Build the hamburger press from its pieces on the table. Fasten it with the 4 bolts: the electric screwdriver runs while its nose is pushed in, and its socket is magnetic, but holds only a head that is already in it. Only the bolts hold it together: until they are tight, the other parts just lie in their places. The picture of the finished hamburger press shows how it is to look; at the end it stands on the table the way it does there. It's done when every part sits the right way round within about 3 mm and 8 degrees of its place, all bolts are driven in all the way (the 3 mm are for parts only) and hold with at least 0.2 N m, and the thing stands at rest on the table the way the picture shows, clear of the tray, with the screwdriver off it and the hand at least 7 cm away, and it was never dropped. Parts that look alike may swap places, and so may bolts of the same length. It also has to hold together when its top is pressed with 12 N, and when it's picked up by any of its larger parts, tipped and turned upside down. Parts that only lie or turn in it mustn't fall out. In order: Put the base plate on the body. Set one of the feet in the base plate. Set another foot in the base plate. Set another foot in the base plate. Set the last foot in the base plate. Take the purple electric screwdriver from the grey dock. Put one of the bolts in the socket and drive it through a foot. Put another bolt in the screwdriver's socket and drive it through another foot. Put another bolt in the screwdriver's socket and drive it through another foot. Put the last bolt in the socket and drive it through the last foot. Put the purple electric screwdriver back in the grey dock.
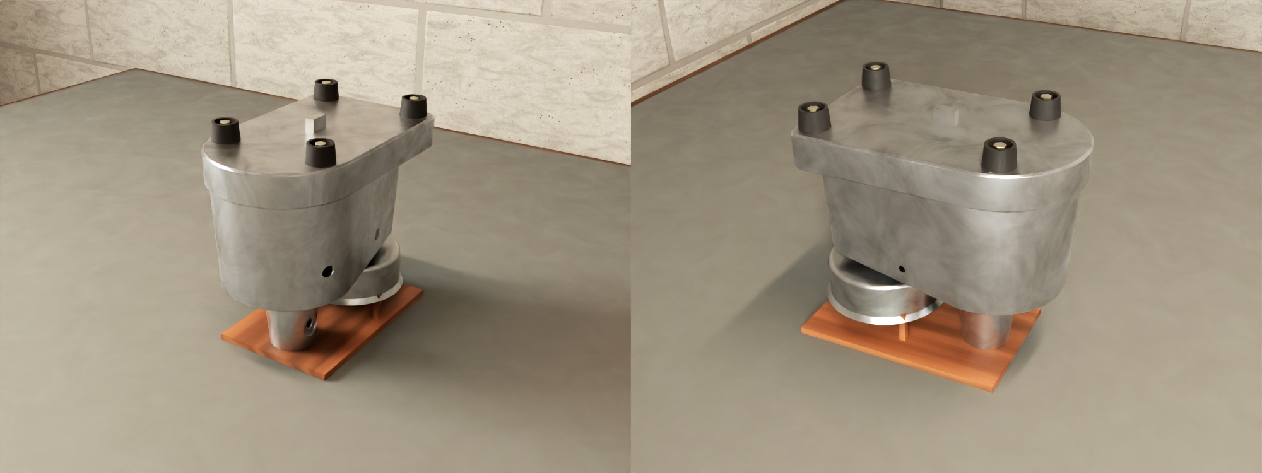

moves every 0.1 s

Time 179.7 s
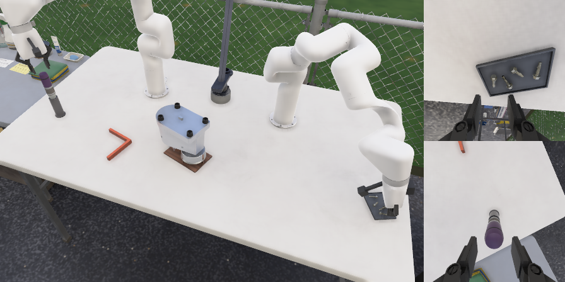C545 R318690543511598487425500434052e412615582 L657741409526596495518500598040e590632487

R500520502
R500524501
R499524501
R500523500
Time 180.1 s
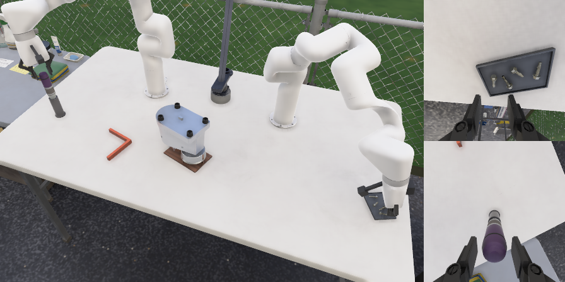C545 R318699544512598487425500434052e411615579 L657741409526596495518500598040e590632487

R500518499
R500515500
R500512500
R501508500
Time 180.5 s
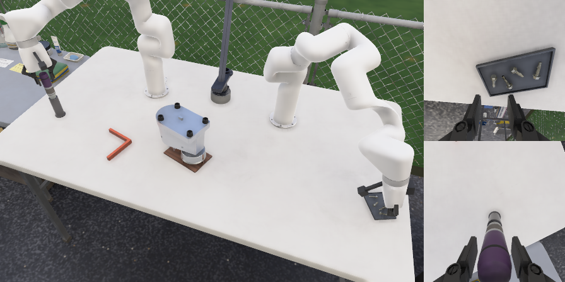C545 R318706544512598487425500434052e410616577 L657741409527596495518500598040e590632487

R500504500
R500502500
hold
hold
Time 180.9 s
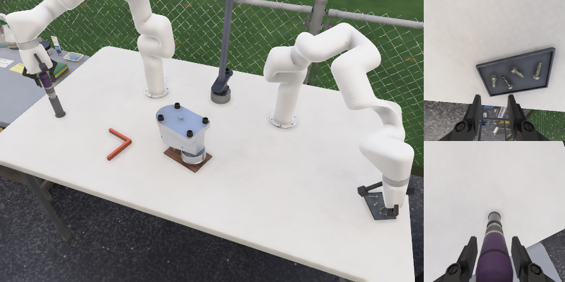C545 R318707544511598487425500434052e410616577 L657741409526596495518500598040e590632487

R500500500500500500460
R500500500500500500460
R500500500500500500460
R500500500500500500460
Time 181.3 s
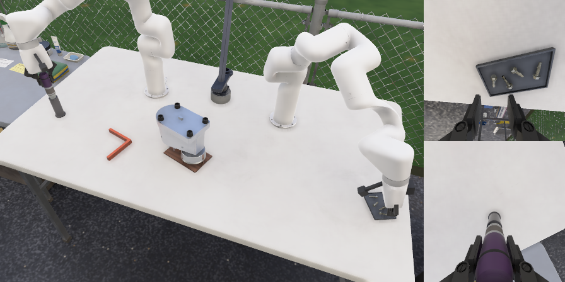C545 R318707544511598487425500434037e410616577 L657741409526596495518500598040e590632487

R500500500500500500463
hold
hold
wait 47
L500500500500500500469
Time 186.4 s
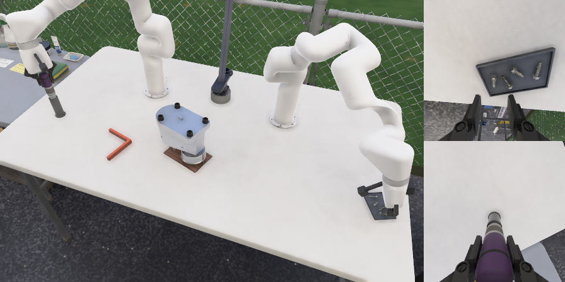C545 R318707544511598487425500434037e410616577 L657741409526596495518500598040e590632487

L500502500
L500505500500499500500
L499509500
L499510499500498500500
